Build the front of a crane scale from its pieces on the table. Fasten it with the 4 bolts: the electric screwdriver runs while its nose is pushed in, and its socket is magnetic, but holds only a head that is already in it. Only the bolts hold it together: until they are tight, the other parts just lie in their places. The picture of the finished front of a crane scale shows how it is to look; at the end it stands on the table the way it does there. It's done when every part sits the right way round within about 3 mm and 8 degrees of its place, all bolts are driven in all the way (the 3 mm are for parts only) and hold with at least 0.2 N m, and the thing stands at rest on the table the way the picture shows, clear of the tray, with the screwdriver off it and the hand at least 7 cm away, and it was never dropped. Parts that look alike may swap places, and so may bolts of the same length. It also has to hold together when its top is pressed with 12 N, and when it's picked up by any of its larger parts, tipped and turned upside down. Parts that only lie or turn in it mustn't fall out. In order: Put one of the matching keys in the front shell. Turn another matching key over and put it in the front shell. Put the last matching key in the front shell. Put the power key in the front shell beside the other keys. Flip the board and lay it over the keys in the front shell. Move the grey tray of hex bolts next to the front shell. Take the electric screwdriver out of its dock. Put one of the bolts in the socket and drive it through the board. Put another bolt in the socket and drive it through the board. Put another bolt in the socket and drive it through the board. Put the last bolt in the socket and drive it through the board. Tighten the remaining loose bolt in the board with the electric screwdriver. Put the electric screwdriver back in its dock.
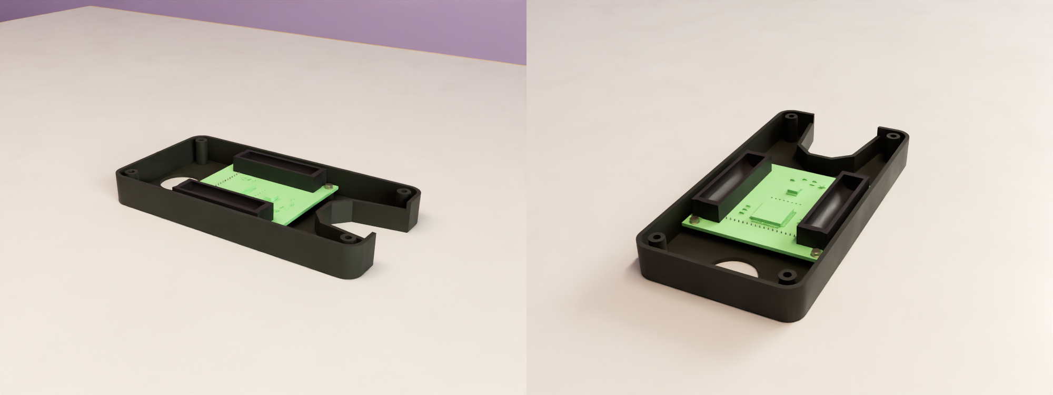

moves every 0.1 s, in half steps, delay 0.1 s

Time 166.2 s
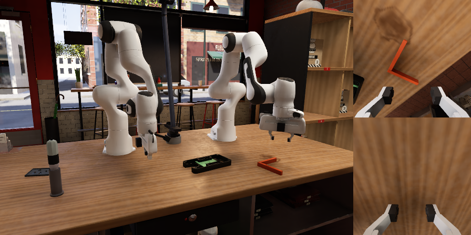C511 R464598510501600500533500406044e430454562 L625584524500600500587501451061e595459611

R403504463499506502500
R405500462501506503500
R404500461501506503500
R403500458499506502500
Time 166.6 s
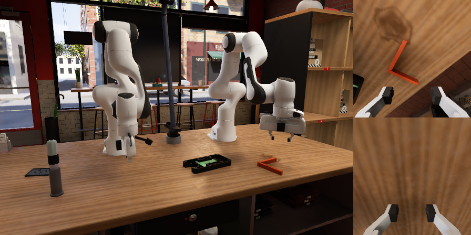C511 R444599502501600500530500404044e425454560 L625584524500600500587500451061e595459611

R400502459500506500500
R401502462500506500500
R400502470499506502500
R398502478499508502500
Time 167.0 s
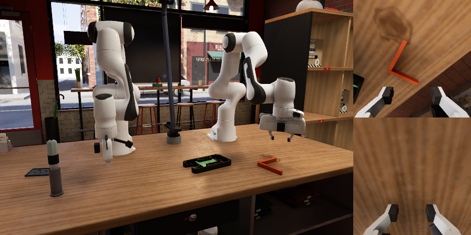C511 R423599494501600500526500403044e420455557 L625584524500600500587500451061e595459611

R395504496499508502500
R396504510499506502500
R397504521499506502500
R399504528500506500500
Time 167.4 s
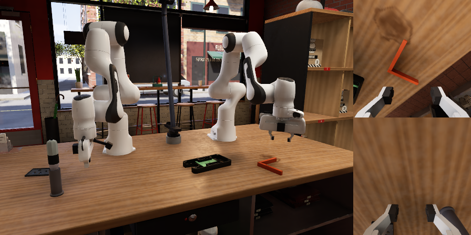C511 R401600494501600500522500402044e415455555 L625584524500600500587500451061e595459611

R399504533500506500500
R399502533499508502500
R399500533501508503500
R400500531501506503500
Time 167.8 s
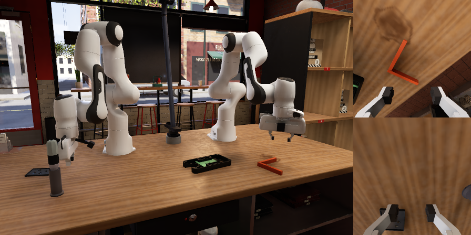C511 R380600501501600500517500401044e409456555 L625584524500600500587501451061e595459611

R404502531500506500500
R416504529500506500500
R433502524
R451502518501504503500
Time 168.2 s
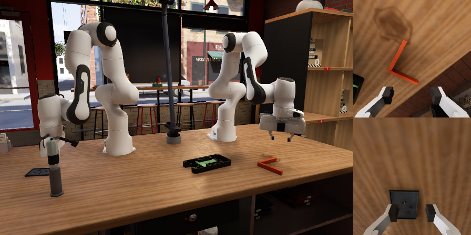C511 R361601507501600500514500401044e403457555 L625584524500600500587501451061e595459611

R464502513
R474502511
R480500507500502500500
R488502503
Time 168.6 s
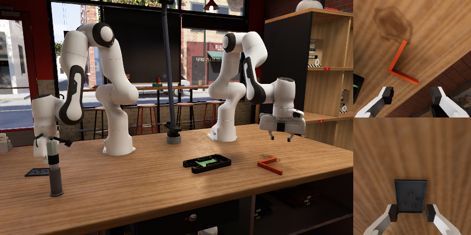C511 R353601510500600500512500401044e400458554 L624584524500600500587501451061e595459611

R495502502
hold
hold
hold
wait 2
